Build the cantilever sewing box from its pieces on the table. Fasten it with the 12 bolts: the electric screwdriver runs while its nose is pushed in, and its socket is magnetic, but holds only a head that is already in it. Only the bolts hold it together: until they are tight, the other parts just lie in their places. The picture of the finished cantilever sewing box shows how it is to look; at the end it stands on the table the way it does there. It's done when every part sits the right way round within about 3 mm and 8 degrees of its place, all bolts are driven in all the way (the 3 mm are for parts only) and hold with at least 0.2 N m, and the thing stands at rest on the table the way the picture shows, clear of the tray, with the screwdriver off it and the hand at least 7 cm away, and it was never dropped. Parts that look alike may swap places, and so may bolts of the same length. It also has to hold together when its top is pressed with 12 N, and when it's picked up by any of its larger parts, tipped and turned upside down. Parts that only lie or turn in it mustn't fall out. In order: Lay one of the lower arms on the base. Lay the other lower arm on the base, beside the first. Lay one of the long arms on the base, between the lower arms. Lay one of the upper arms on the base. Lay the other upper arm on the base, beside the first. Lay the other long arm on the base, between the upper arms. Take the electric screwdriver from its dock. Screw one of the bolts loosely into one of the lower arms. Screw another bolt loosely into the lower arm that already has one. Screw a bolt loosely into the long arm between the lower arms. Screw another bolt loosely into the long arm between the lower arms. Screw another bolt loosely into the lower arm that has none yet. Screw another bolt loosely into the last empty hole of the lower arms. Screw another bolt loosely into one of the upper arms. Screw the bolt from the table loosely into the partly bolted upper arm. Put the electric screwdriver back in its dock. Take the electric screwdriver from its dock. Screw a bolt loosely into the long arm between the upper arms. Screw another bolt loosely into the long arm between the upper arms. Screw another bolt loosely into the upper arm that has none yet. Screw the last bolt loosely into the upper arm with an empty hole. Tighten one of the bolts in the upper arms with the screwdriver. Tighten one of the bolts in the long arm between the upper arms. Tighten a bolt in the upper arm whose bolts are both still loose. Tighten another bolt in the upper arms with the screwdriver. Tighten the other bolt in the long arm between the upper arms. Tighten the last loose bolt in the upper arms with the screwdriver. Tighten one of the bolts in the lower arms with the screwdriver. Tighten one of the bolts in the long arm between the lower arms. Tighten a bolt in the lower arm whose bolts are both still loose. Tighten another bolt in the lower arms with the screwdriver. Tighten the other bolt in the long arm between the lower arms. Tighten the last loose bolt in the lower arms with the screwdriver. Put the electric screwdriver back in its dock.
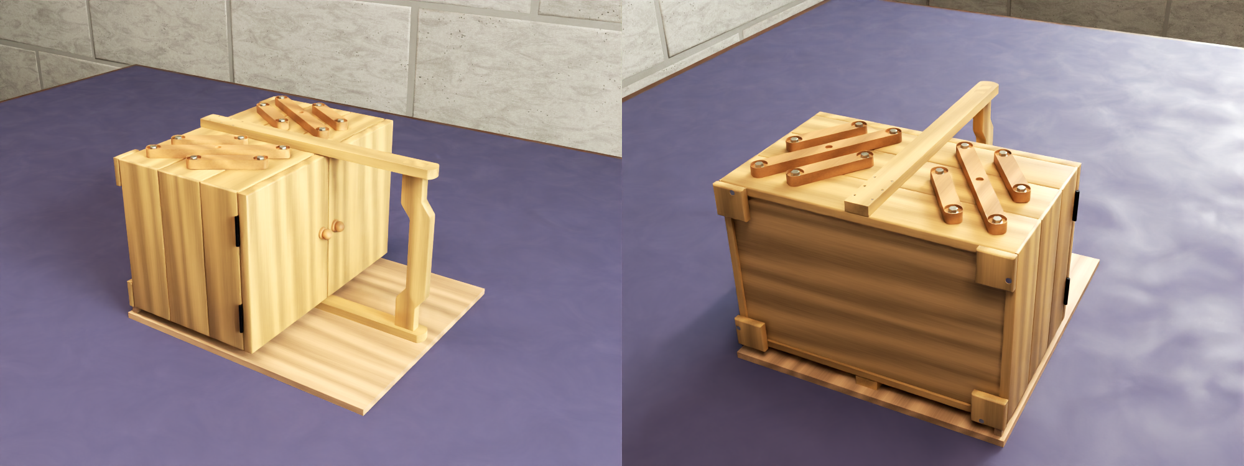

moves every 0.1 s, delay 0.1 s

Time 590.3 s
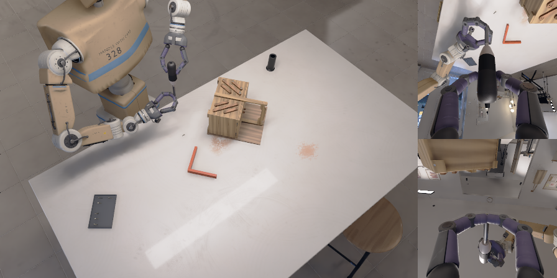C557 R464791491583479551447498585000t500493630i500505631e361781430 L463751491486576437598501479028t500522645i500477646e495697585

L498498501
L498499500
hold
hold
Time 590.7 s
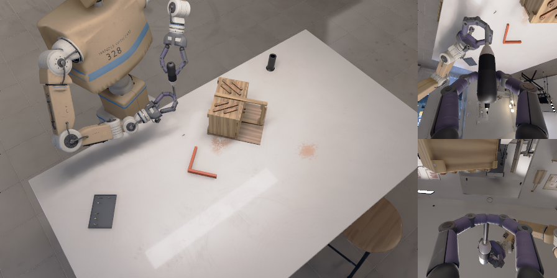C557 R464791491583479551447498585000t500493630i500505631e361781430 L463752491486576437598501479028t500522645i500477646e495697585

L500499502
hold
L499499502
hold
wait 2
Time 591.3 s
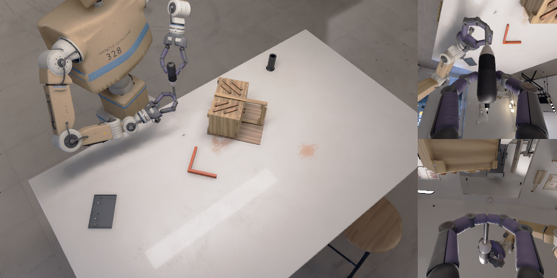C557 R464791491583479551447498585000t500493630i500505631e361782430 L463752491486576437598501479028t500522645i500477646e495697585

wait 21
L500499501
Rt500502499i500497498
Rt500501500i500499500
Rt500498500i500502500
Rt500496500i500504500
Rt500491500i500510500
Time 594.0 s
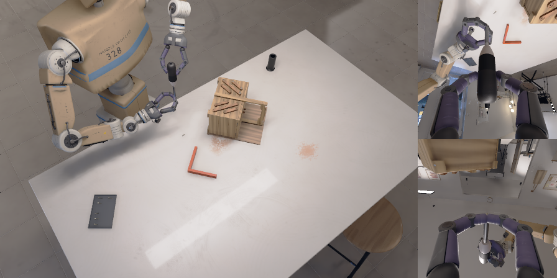C557 R464791491583479551447498585000t500492630i500506631e361782430 L463752491486576437598501479028t500522645i500477646e495698585

Rt500491501 Lt500472487
Rt500492501i500506500
Rt500496500
Rt500501500
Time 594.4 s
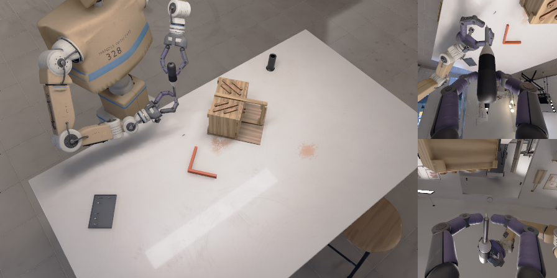C557 R464791491583479551447498585015t500483631i500514631e361781430 L463752491486576437598501479028t500522645i500477646e495698585

Rt500503500
R497500500t500503500 L500497502
R493502496 L501496503
R486503490499500501500t500501499i500498499 L503496504
